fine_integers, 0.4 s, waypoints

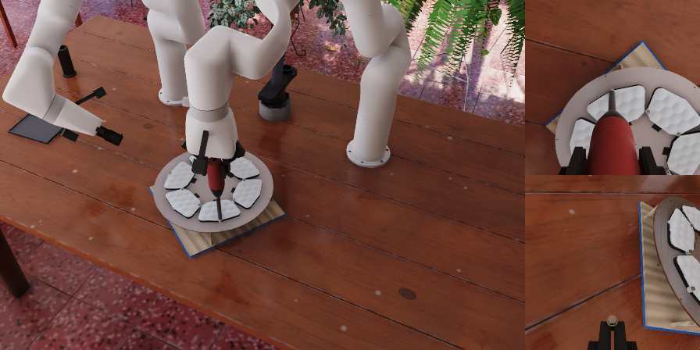R 425 -289 110, -39 67 -63, 43 74 52, 2. L 517 97 247, -1 -1 -100, 26 -97 0, 36. Camera 1195 552 1015, -64 -32 -70, -44 90 0
42460,-28904,11031,-3834,-24047,-8994,178,51745,9733,24666,31099,4131,-123,3646

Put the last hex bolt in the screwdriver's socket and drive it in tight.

43107,-20659,11481,-9175,-20208,-7156,39,51740,9735,24176,31132,3910,-66,0
